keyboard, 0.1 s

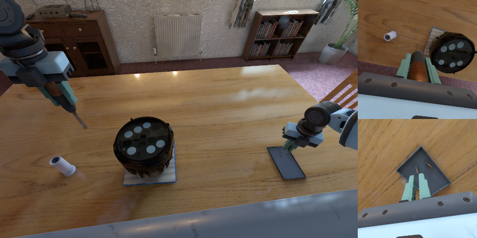R 459 564 330, 0 100 -1, 91 -1 -42, 9. L -308 275 307, 0 100 2, 99 0 12, 30. Base. Camera 628, 0 75 66, 100 0 0

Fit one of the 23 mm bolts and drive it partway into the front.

R> f6 L> x29
